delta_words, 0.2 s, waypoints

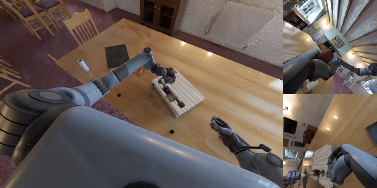R 378 527 122, -74 -1 67, 55 57 62, 0, tips 18 39 107, 24 50 109, 6 43 72, -13 41 64. L 160 434 290, 7 -2 -100, -100 3 -7, 0, tips 38 -59 105, 24 -37 71, 6 -36 70, -12 -32 65. Base. Head 21 62. Camera 648, 0 88 47, 100 0 0

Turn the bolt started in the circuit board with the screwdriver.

R right 0t500500500i500500500m500500499r500500500 L down 1 tipaway 0t498495497i500493485m501490488r500489487
